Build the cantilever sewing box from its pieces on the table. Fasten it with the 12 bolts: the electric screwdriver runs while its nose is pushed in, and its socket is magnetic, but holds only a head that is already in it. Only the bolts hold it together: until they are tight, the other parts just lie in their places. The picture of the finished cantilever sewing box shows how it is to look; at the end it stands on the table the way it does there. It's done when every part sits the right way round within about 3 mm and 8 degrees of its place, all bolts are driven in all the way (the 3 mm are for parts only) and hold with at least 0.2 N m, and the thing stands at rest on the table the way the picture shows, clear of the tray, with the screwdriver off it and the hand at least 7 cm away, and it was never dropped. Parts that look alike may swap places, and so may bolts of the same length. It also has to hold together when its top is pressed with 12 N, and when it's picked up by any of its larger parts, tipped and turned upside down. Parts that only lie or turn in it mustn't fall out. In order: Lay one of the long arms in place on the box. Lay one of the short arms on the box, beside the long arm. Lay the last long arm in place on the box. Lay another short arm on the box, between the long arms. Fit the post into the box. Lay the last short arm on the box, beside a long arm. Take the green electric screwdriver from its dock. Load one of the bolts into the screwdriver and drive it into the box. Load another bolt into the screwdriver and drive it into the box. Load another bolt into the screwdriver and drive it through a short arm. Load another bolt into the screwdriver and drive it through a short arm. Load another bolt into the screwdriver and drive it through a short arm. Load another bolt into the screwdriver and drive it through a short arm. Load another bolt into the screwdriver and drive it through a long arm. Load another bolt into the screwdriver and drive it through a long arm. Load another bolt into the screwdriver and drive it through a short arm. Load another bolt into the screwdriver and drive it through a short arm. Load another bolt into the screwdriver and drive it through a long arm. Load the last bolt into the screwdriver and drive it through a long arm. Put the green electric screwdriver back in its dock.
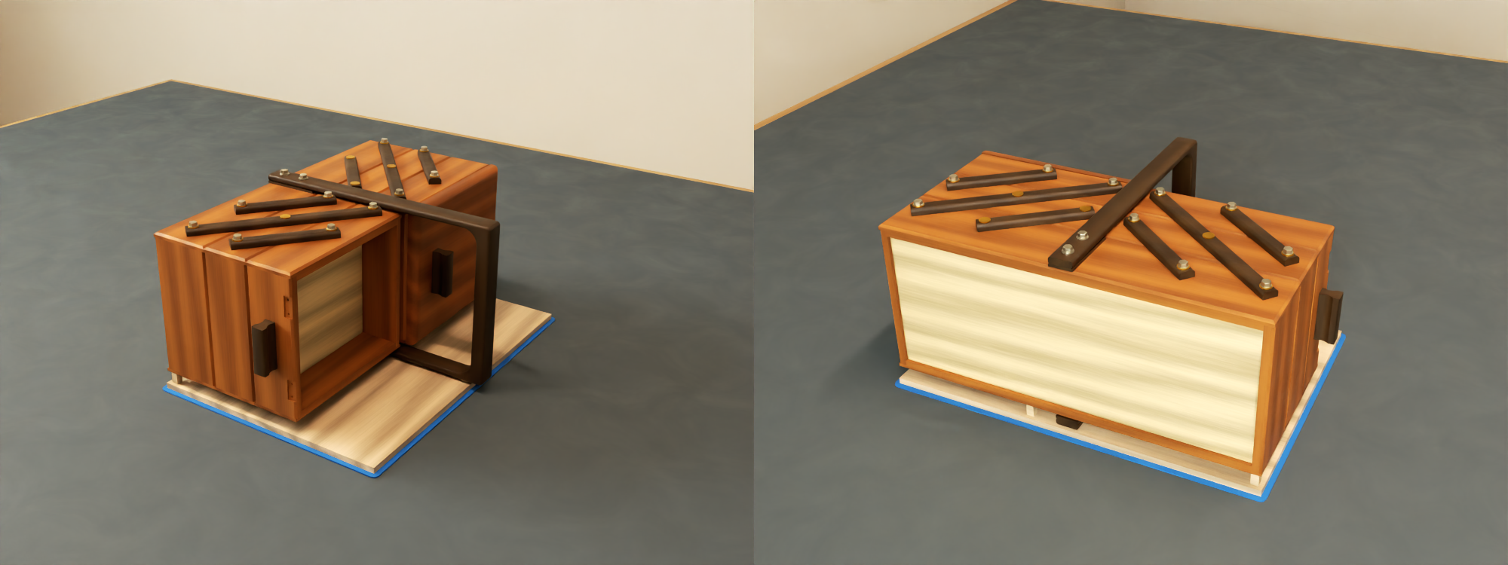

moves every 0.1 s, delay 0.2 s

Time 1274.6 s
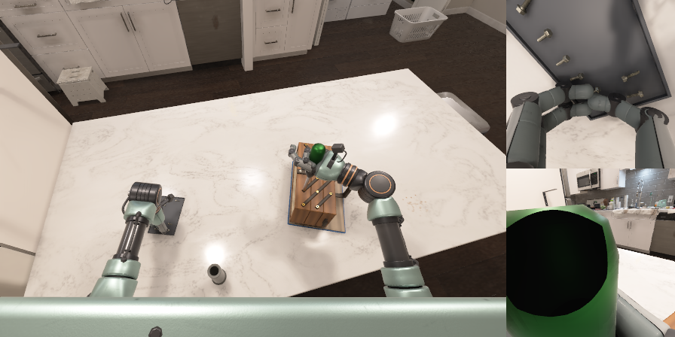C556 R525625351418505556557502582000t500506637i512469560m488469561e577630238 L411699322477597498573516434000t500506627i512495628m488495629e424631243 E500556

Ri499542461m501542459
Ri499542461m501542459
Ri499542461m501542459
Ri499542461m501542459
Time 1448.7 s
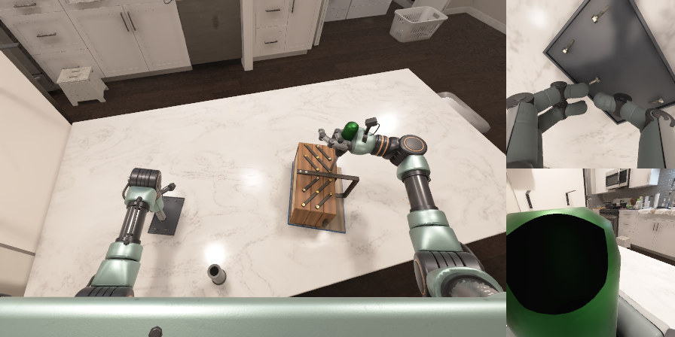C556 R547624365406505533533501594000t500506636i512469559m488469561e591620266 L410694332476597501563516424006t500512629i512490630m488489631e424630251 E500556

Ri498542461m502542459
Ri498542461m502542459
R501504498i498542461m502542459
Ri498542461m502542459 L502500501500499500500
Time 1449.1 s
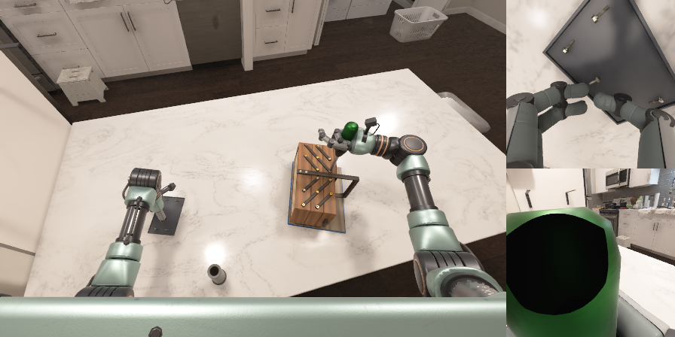C556 R547624365406505533533501594000t500506636i512469559m488469561e591620267 L410694332476597501563516424006t500512629i512490630m488489631e424630251 E500556

Ri498542461m502542459 L503502501
R501504499i498542461m502542459 L503502501500498500500
R501505499i498542461m502542459 L503502501
Ri498542461m502542459 L503502501500499500500
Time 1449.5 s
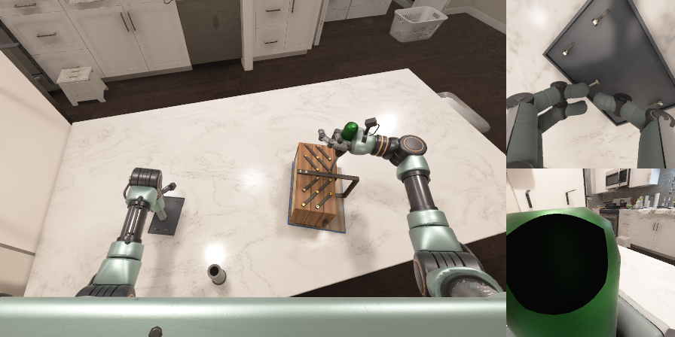C556 R547624365406505533533501594000t500506636i512469559m488469561e591620266 L411695332476597501564516425006t500512629i512490630m488489631e425630252 E500556

Ri498542461m502542459 L502503500
Rt500508496i498542461m502542459 L501504500
Ri498542461m502542459 L501504500
Ri498542461m502542459 L501502500
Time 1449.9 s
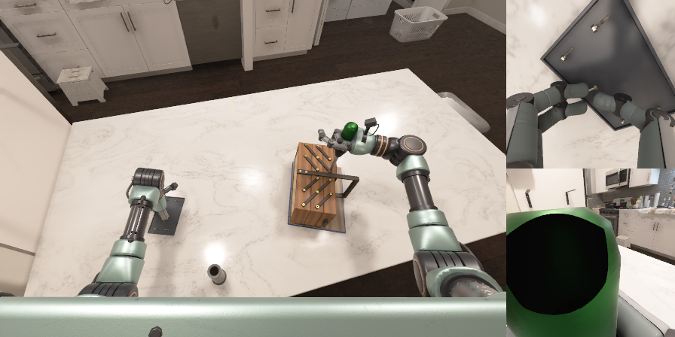C556 R547625365406505533533501594000t500506636i512469559m488469561e591620267 L412696333477597500566516426006t500512629i512490630m488489631e426630253 E500556

Ri498542461m502542459 L501501499
Ri498542461m502542459 L501502499
R501504498i498542461m502542459 L501502499
R501505498i498542461m502542459 L501501499
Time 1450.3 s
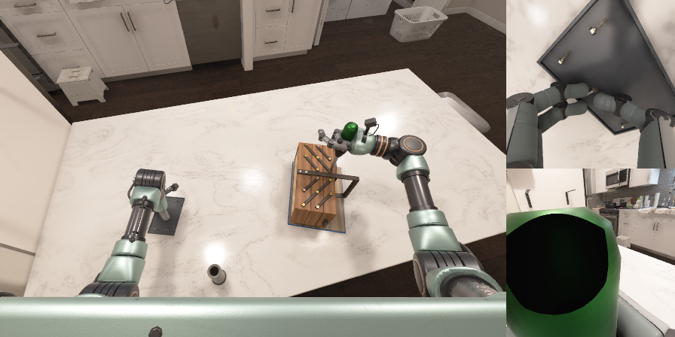C556 R547625365406505533533501594000t500506636i512469559m488469561e591620266 L412698333476597500565516426006t500512629i512490630m488489631e426630253 E500556

Ri498542461m502542459 L501502500
Ri498542461m502542459 Lt500501501
Ri498542461m502542459 L500499500
Ri498542461m502542459 Lt500502502i500499501
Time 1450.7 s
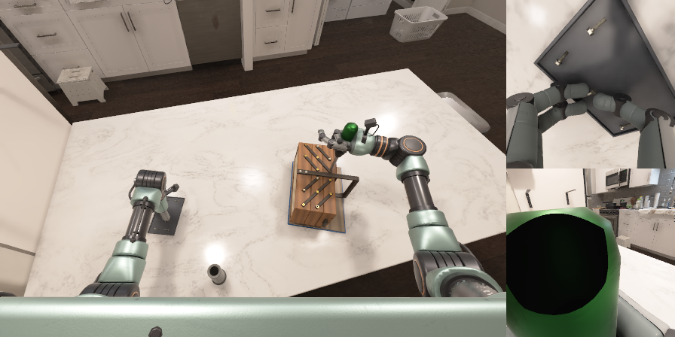C556 R547625365406505533533501594000t500506636i512469559m488469561e591620267 L412698333476597500565516426005t500511628i512490630m488489631e427630253 E500556

Ri498542461m502542459
Ri498542461m502542459 Lt500501502
Ri498542461m502542459 L500500499
Ri498542461m502542459
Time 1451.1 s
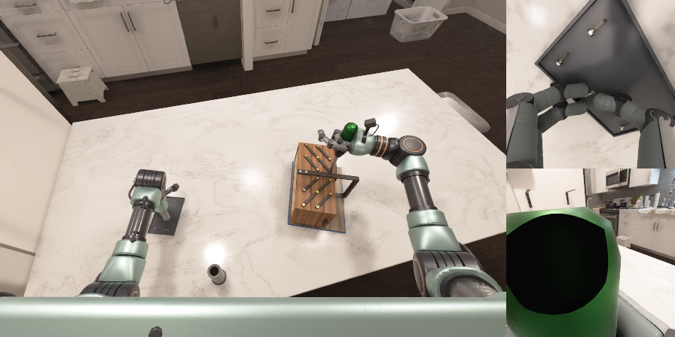C556 R547625365406505533533501594000t500506636i512469559m488469561e591620266 L412698333477597500565516426006t500512629i512489631m488489631e426630253 E500556

Ri498542461m502542459 Lt500502502
Ri498542461m502542459
R501505499i498542461m502542459
Ri498542461m502542459
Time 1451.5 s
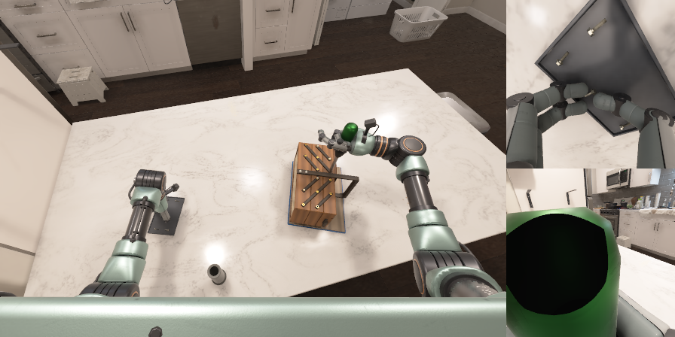C556 R547625365405505532532501595000t500506636i512469559m488469561e591620267 L412698333477597500565516426006t500511629i512489631m488489631e426630253 E500556

Ri498542461m502542459 Lt500500501i500502500m500501500
Ri498542461m502542459 Lt500499499i500502499m500502499
Ri498542461m502542459 Lt500497498i500503498m500503498
Ri498542461m502542459 Lt500496497i500503498m500504498
Ri498542461m502542459 Lt500496498i500503499
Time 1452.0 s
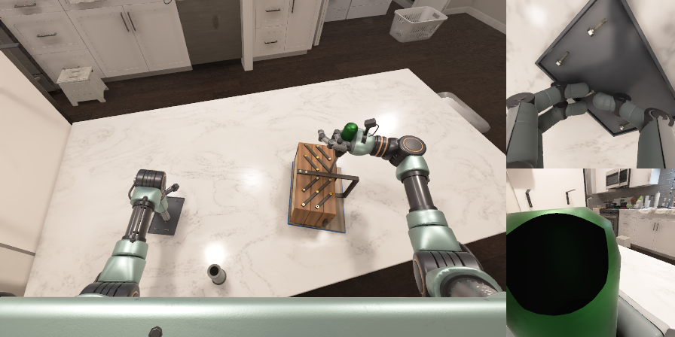C556 R547625365406505533533501594000t500506636i512469559m488469561e591620267 L412698333477597500566516426005t500511630i512490631m488489631e426630253 E500556

Ri498542461m502542459 Lt500497499
Ri498542461m502542459 L500500500m500502500
Ri498542461m502542459 Lt500498500i500502499
Ri498542461m502542459
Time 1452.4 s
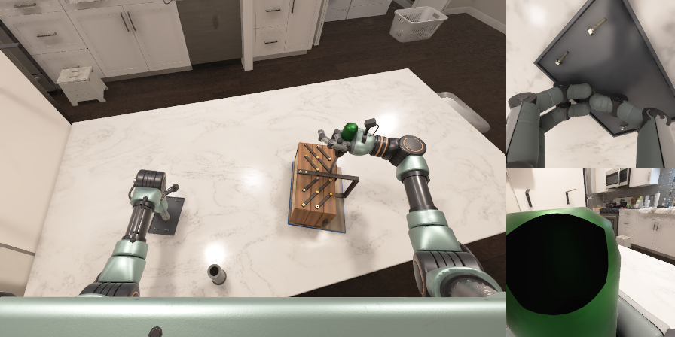C556 R547625365406505533533501594000t500506636i512469559m488469561e591620266 L412698333477597500565516426000t500507627i512493629m488493629e427630253 E500556

Ri498542461m502542459 L500500499t500498500i500502500m500502500
Ri498542461m502542459
Ri498542461m502542459 L501500499t500500501i500501501m500500501
Ri498542461m502542459 L501501500
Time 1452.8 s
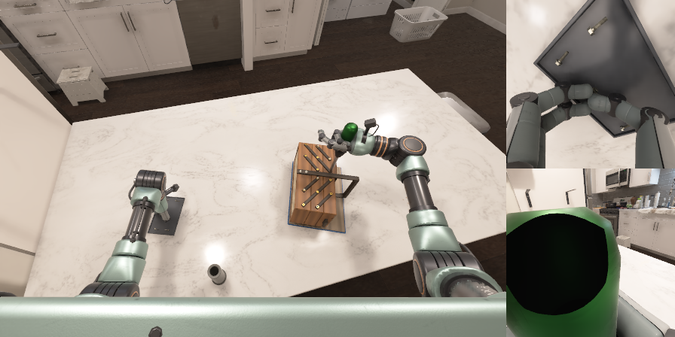C556 R547625365406505533533501594000t500506636i512469559m488469561e591620266 L412699333477597500565516426000t500506627i512494629m488494629e426630253 E500556

Ri498542461m502542459 Lt500499500m500501500
Ri498542461m502542459 L501500499
Ri498542461m502542459 Li500501501
Ri498542461m502542459
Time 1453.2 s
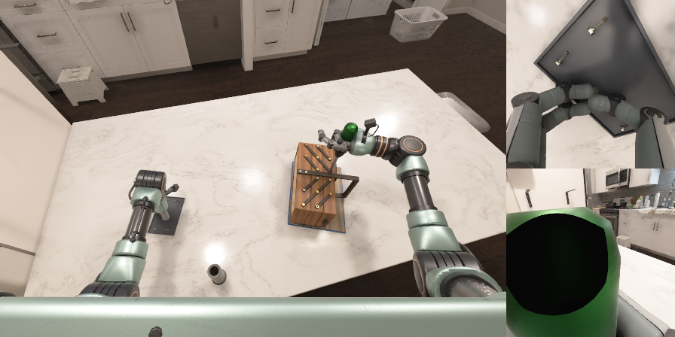C556 R547625365406505533533501594000t500506636i512469559m488469561e591620267 L412699333476597500566516426000t500506628i512495629m488495630e426630253 E500556

Ri498542461m502542459
Ri498542461m502542459
Ri498542461m502542459
Ri498542461m502542459
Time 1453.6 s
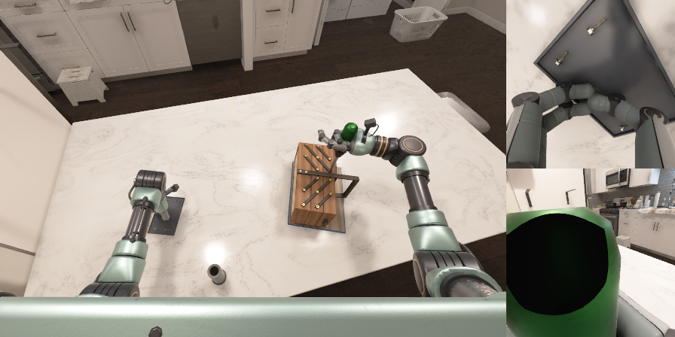C556 R547625365406505533533501594000t500506636i512469559m488469561e591620267 L412698333477597500566516426000t500506628i512495629m488495630e426630253 E500556

Ri498542461m502542459
Ri498542461m502542459
Ri498542461m502542459
Ri498542461m502542459
Ri498542461m502542459
Ri498542461m502542459
Ri498542461m502542459
Ri498542461m502542459
Ri498542461m502542459
Ri498542461m502542459
Ri498542461m502542459
Ri498542461m502542459
Ri498542461m502542459
Ri498542461m502542459
Ri498542461m502542459
Ri498542461m502542459
Ri498542461m502542459
Ri498542461m502542459
Ri498542461m502542459
Ri498542461m502542459
Ri498542461m502542459
Ri498542461m502542459
Ri498542461m502542459
Ri498542461m502542459
Ri498542461m502542459
Ri498542461m502542459
Ri498542461m502542459
Ri498542461m502542459
Ri498542461m502542459
Ri498542461m502542459
Ri498542461m502542459
Ri498542461m502542459
Ri498542461m502542459
Ri498542461m502542459
Ri498542461m502542459
Ri498542461m502542459
Ri498542461m502542459
Ri498542461m502542459
Ri498542461m502542459
Ri498542461m502542459
Ri498542461m502542459
Ri498542461m502542459
Ri498542461m502542459
Ri498542461m502542459
Ri498542461m502542459
Ri498542461m502542459
Ri498542461m502542459
Ri498542461m502542459
Ri498542461m502542459
Ri498542461m502542459
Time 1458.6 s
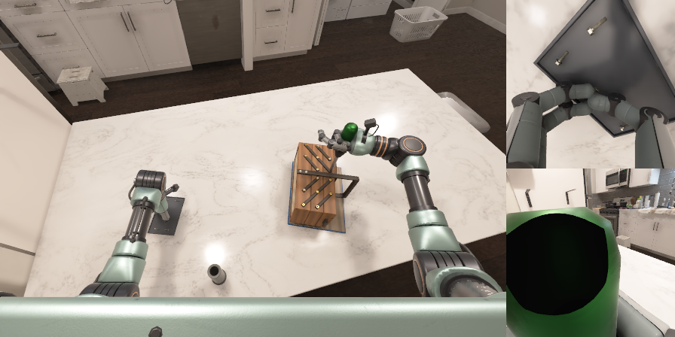C556 R547625365406505533533501594000t500506636i512469559m488469561e591620267 L412698333477597500566516426000t500506628i512495629m488495630e426630253 E500556

Ri498542461m502542459
Ri498542461m502542459
Ri498542461m502542459
Ri498542461m502542459
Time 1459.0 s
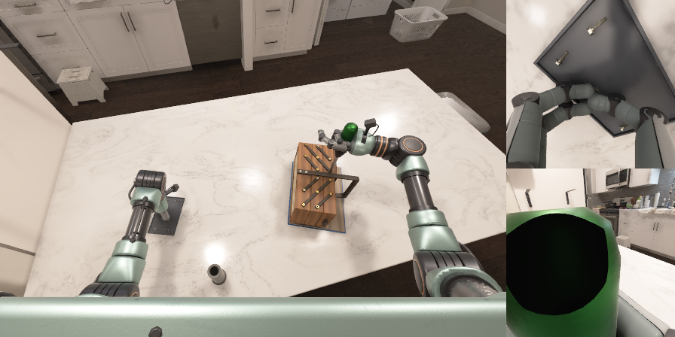C556 R547625365406505533533501594000t500506636i512469559m488469561e591620267 L412698333477597500566516426000t500506628i512495629m488495630e426630253 E500556

Ri498542461m502542459
Ri498542461m502542459
Ri498542461m502542459
Ri498542461m502542459
Ri498542461m502542459
Ri498542461m502542459
Ri498542461m502542459
Ri498542461m502542459
Ri498542461m502542459
Ri498542461m502542459
Ri498542461m502542459
Ri498542461m502542459
Ri498542461m502542459
Ri498542461m502542459
Ri498542461m502542459
Ri498542461m502542459
Ri498542461m502542459
Ri498542461m502542459
Ri498542461m502542459
Ri498542461m502542459
Ri498542461m502542459
Ri498542461m502542459
Ri498542461m502542459
Ri498542461m502542459
Ri498542461m502542459
Ri498542461m502542459
Ri498542461m502542459
R501502498i498542461m502542459 L501499500
R501500498i498542461m502542459 L501497500
R501497498i498542461m502542459 L501496500i500501500
R501494498i498542461m502542459 L501495499
R500491498i498542461m502542459 L501493499
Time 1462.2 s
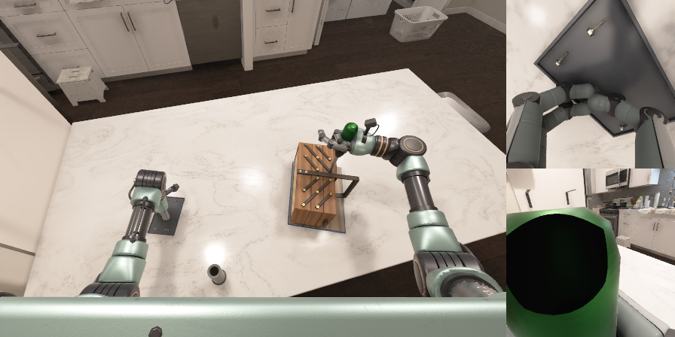C556 R547625365406505533533501594000t500506636i512469559m488469561e591620266 L412698333477597500566516426000t500506628i512495630m488495630e426630253 E500556

R500488498i498542461m502542459 L500490499
R500485498i498542461m502542459 L499487498
R499485498i498542461m502542459 L500486498500500499500
R492483499500500500500i498542461m502542459 L508489502499500496500
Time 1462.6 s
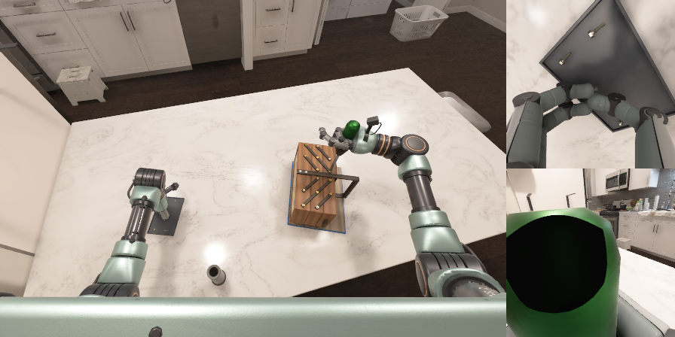C557 R547622364406503533533501594000t500506636i512469559m488469561e591619265 L412695332476597500565516426000t500505628i512495630m488495630e426630251 E500556

R483481499501499502500i498542461m502542459 L517490506499500491500
R475477499502498502500i498542461m502542459 L527490510498500487500
R469472498502498503500i498542461m502542459 L533488512497500484500
R466470497502499503500i498542461m502542459 L538486512497501482500
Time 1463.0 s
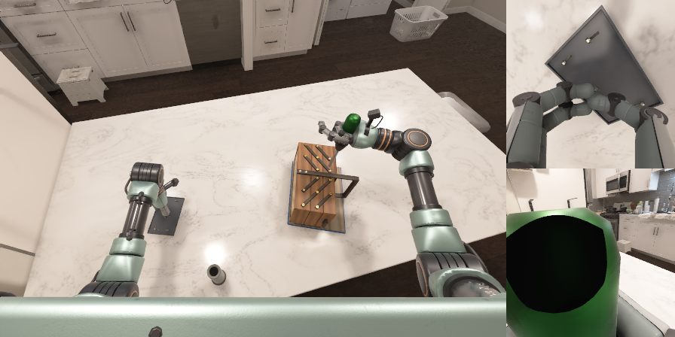C556 R543615364405501532532501595000t500506636i512469559m488469561e591620265 L416690334483599499566511426000t500505628i512495630m488495630e425630253 E500556

R464469497502499503500i498542461m502542459 L542485512498501481500
R465468497503499503500i498542461m502542459 L543485512498501481500
R467467496503499504500i498542461m502542459 L543483513498501480500
R470470495502499503500i498542461m502542459 L541482513497501480500
